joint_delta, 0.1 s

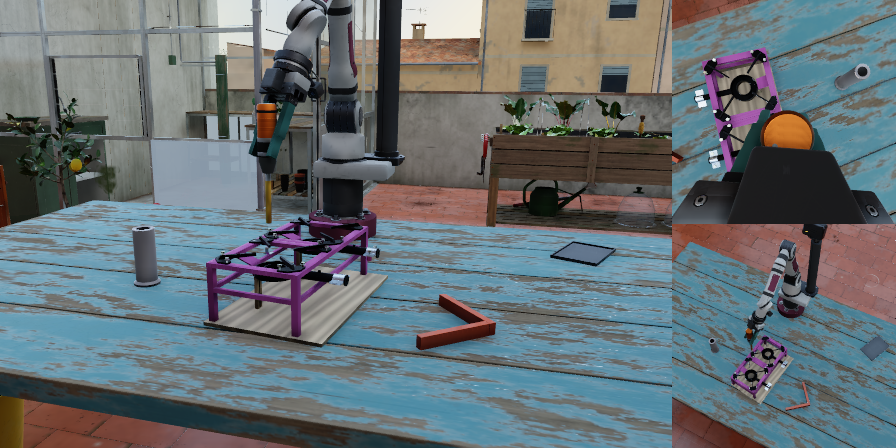R joints -2 8 111 -32 45 30, 426 -33 252, 40 -19 -90, -44 -90 0, 35. Camera 1343 339 364, -94 -25 -24, -26 97 1

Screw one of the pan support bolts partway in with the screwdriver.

R484514477449544596490
